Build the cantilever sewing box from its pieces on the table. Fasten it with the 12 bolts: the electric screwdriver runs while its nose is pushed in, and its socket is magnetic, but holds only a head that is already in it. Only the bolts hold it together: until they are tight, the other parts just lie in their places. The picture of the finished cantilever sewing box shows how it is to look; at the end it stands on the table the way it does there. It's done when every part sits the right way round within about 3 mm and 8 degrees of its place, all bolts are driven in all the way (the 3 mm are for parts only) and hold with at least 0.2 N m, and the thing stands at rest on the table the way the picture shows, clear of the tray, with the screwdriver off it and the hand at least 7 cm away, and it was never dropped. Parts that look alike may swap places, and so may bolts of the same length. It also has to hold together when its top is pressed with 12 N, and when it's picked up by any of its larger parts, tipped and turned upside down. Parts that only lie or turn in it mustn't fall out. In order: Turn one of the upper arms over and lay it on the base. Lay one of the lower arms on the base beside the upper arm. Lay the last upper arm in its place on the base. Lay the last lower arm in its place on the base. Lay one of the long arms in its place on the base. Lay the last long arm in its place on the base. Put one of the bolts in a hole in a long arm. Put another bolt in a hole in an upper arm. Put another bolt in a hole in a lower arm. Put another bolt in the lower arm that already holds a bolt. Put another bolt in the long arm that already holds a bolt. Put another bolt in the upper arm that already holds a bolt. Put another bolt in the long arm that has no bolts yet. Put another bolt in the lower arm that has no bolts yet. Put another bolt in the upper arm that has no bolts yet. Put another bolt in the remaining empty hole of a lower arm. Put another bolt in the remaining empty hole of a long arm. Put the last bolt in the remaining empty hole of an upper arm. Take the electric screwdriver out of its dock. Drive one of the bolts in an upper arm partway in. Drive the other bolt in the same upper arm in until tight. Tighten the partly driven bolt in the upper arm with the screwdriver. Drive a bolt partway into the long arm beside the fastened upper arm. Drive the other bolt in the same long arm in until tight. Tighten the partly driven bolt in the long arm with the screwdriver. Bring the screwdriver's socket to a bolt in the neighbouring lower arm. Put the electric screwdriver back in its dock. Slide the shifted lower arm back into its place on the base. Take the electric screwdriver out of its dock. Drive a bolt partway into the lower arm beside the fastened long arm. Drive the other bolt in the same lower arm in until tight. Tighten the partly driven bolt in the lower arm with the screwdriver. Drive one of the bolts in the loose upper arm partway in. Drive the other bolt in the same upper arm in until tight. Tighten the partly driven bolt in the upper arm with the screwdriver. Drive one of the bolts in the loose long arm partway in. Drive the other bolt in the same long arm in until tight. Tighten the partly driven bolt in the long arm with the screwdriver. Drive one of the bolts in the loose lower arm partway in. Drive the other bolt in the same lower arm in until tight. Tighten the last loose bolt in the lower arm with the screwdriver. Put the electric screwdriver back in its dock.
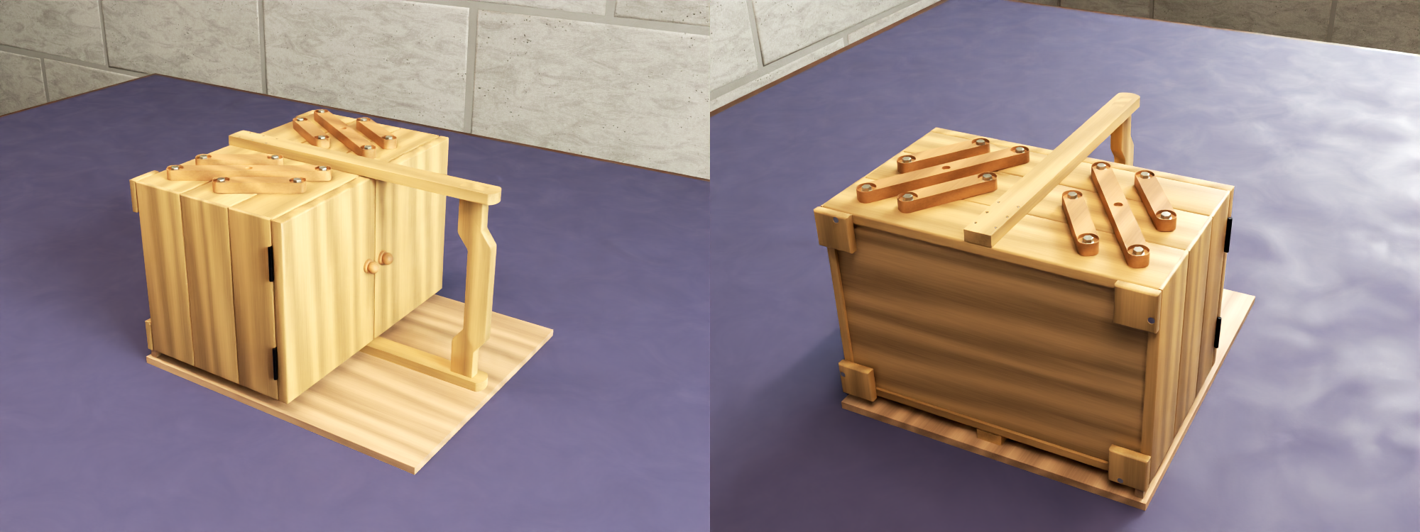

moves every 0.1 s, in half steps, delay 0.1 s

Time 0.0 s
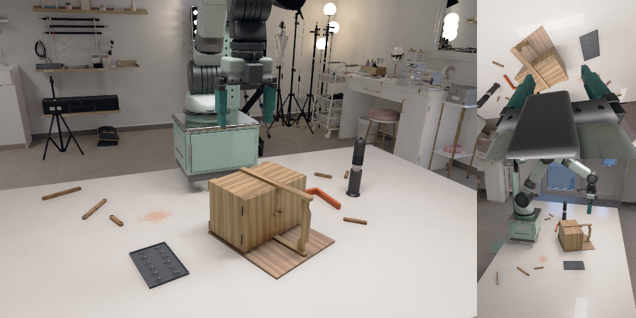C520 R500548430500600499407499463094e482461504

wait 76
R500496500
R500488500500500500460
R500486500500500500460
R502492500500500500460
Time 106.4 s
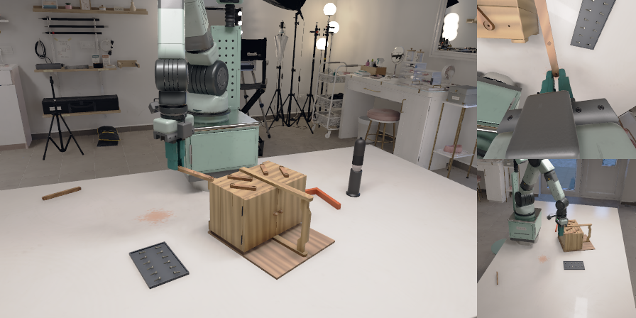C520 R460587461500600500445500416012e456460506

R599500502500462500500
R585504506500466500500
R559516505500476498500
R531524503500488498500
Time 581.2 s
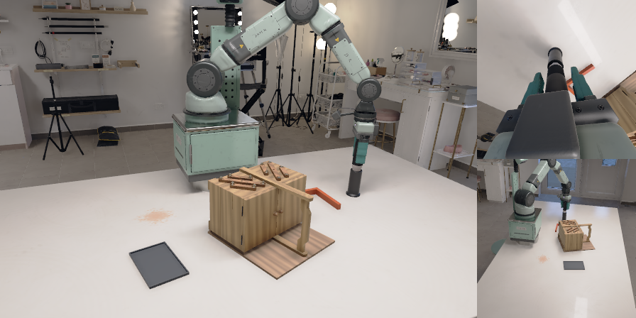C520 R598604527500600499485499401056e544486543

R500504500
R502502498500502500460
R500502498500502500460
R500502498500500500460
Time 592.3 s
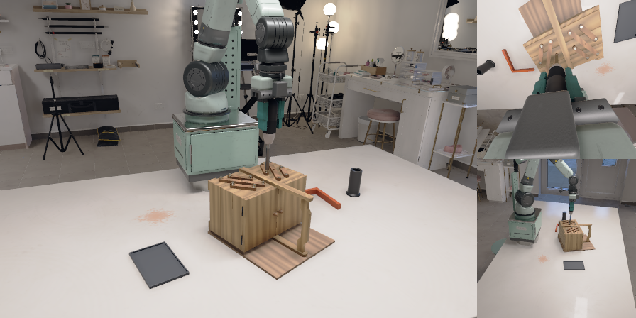C520 R517563473500600500413500451035e491453531

hold
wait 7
R500500500
hold
R500502500
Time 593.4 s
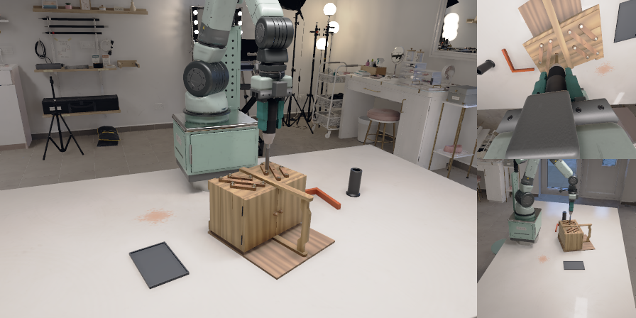C520 R517563473500600500413500451035e491453531

R502504500
R500504500
hold
hold
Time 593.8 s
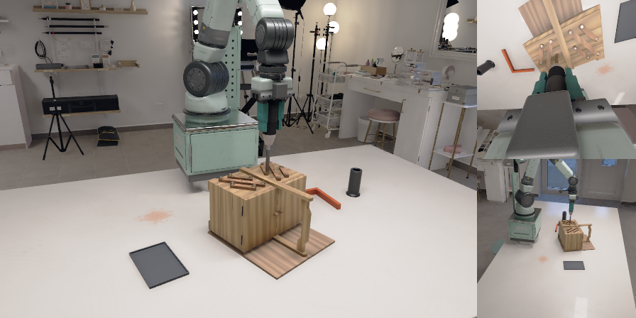C520 R517564473500600500413500451035e491453530

hold
R500500500
R500504500
R500508500
R500510500
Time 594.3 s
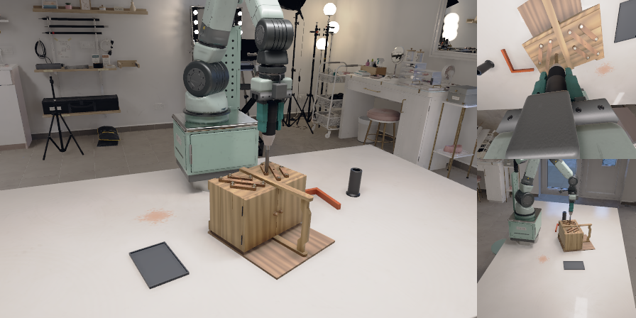C520 R517564473500600500413500451035e492453530

R500510500
hold
hold
hold
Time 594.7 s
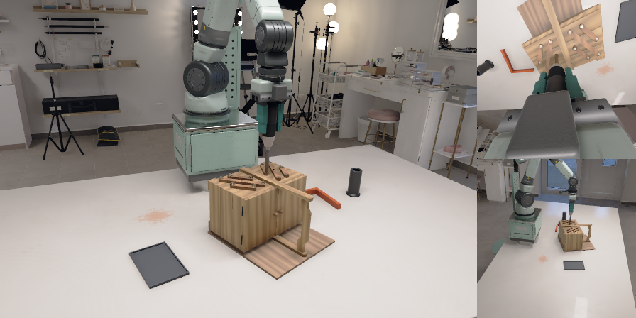C520 R517565473500600500413500451035e492454530

hold
hold
hold
hold
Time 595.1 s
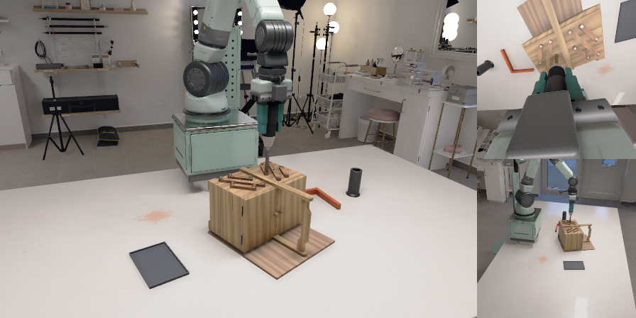C520 R517565473500600500413500451035e492454530

hold
R500508500
hold
hold
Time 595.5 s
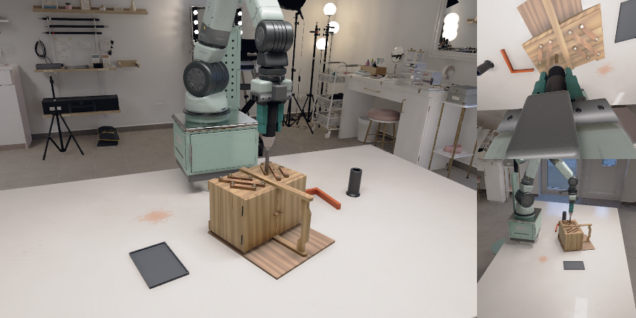C520 R517565473500600500413500451035e492454530

hold
hold
hold
hold
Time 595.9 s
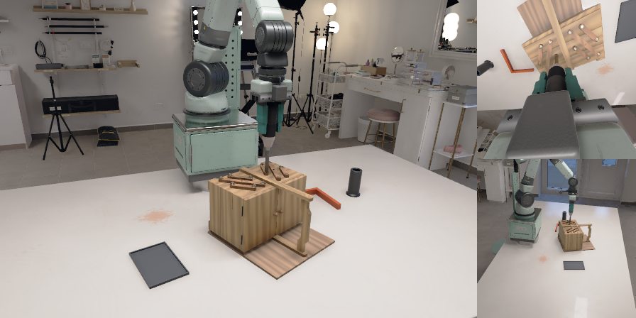C520 R517565473500600500413500451035e492454530

hold
hold
hold
hold
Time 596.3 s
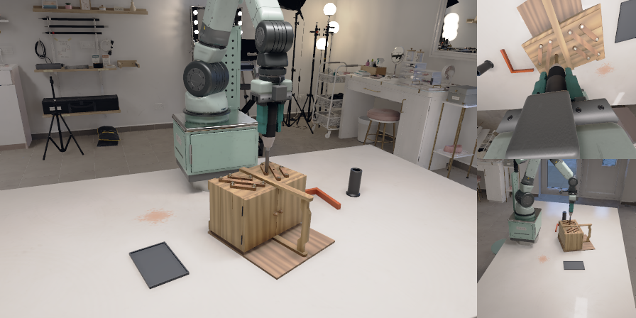C520 R517565473500600500413500451035e492454530

hold
hold
hold
hold
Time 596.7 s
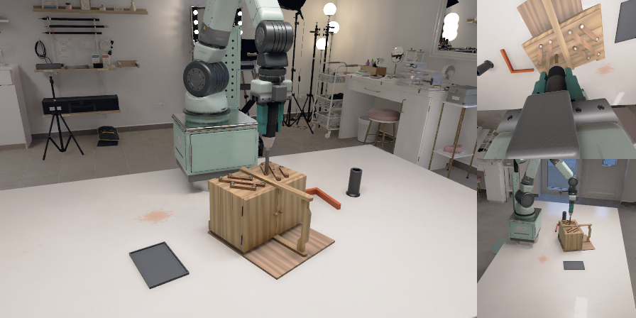C520 R517565473500600500413500451035e492454530

hold
hold
hold
hold
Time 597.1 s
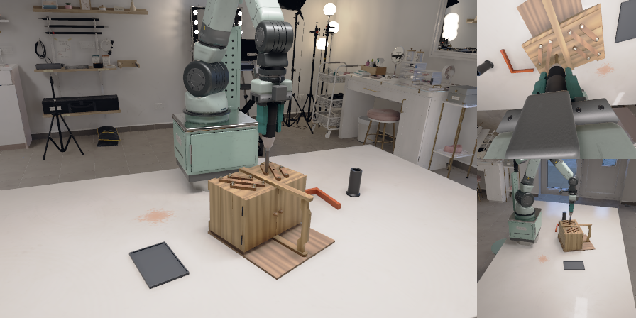C520 R517565473500600500413500451035e492454530

hold
hold
hold
hold
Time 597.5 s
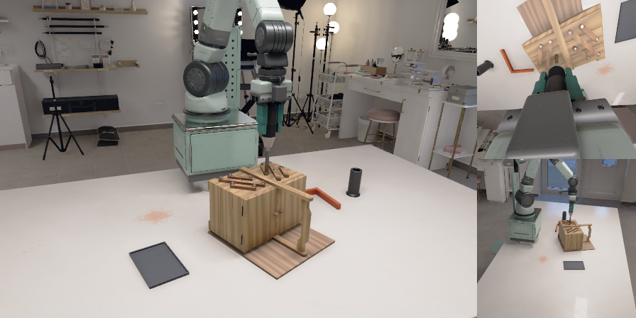C520 R517565473500600500413500451035e492454530

hold
hold
hold
hold
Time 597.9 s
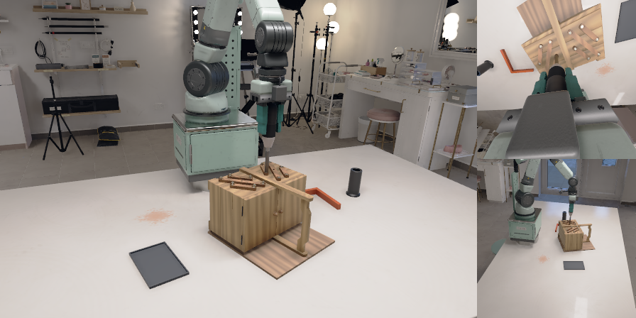C520 R517565473500600500413500451035e492454530

hold
hold
hold
hold
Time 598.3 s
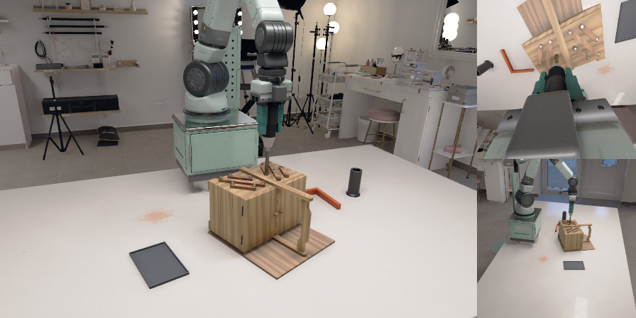C520 R517565473500600500413500451035e492454530

hold
hold
hold
hold
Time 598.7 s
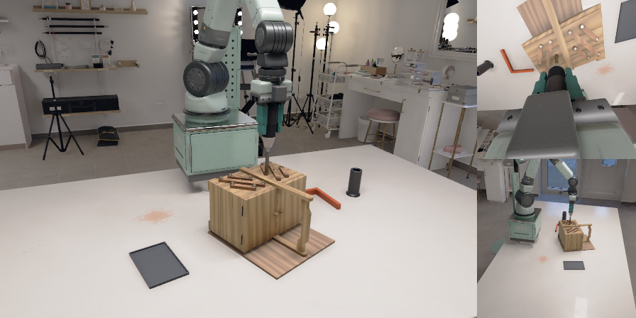C520 R517565473500600500413500451035e492454530

hold
hold
hold
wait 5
R500502500
